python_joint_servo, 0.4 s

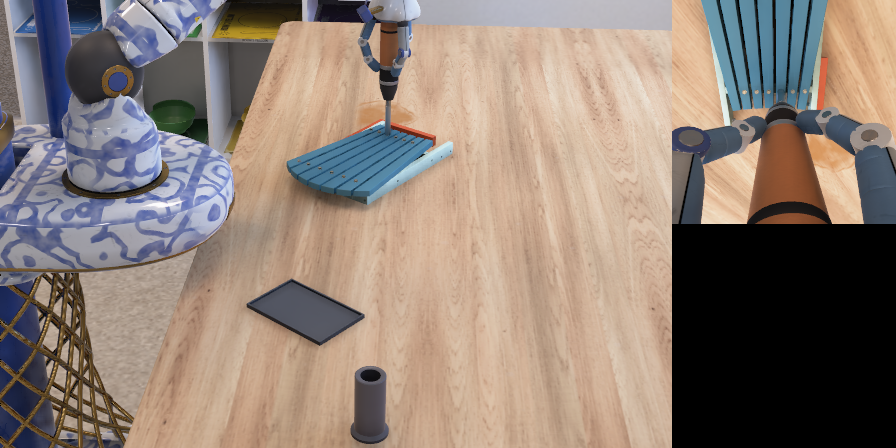R joints -35 55 27 56 -21 75 -58, 462 440 174, -5 -1 -100, -43 90 1, 29, tips 0 -24 146, 23 6 145, -13 15 144. Torso joints 521. Base. Camera 501 -1493 903, -6 87 -48, 100 7 0
arm.servo_j([-0.605, 0.960, 0.468, 0.986, -0.361, 1.313, -1.014])
arm.gripper.move(0.029)
arm.move_thumb(0.000, -0.024, 0.146)
arm.move_index(0.023, 0.006, 0.145)
arm.move_middle(-0.013, 0.015, 0.144)
torso.move(0.521)
base.move(0.000, 0.000, 0.000)

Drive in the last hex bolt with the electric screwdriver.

arm.servo_j([-0.606, 0.975, 0.465, 0.995, -0.364, 1.291, -1.012])
arm.gripper.move(0.015)
arm.move_thumb(-0.002, -0.003, 0.136)
arm.move_index(-0.003, -0.005, 0.130)
arm.move_middle(0.008, -0.003, 0.127)
